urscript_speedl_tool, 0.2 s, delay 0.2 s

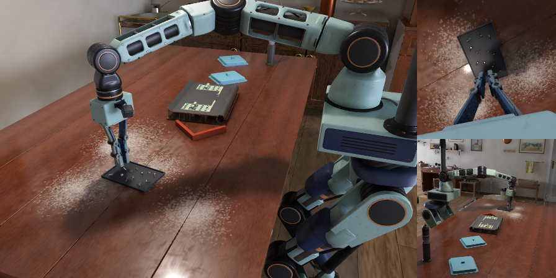R -245 513 805, 3 100 -2, -54 0 -84, 9. Base. Camera 554, 0 49 87, 100 0 0

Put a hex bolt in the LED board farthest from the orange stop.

speedl(in_tool([-0.007, 0.001, 0.019, 0.00, 0.01, 0.04]), a=5)
rq_move(237)
set_base([0.000, 0.000, 0.00])
